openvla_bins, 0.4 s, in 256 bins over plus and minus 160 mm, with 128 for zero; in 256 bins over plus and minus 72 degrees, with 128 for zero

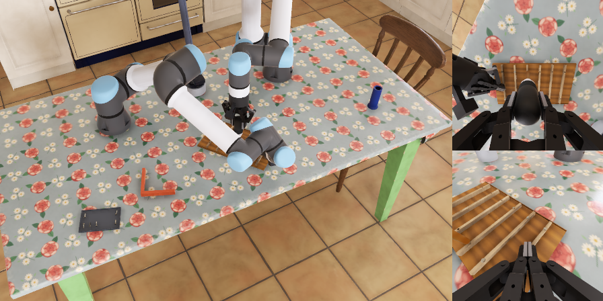R 162 -7 1843, -16 -11 98, 97 -18 14, 0. L 48 -112 1734, 1 69 73, -89 -32 31, 36. Camera 2151, -1 -68 -73

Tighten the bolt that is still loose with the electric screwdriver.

128 128 128 128 128 128 0 129 128 128 128 128 128 79
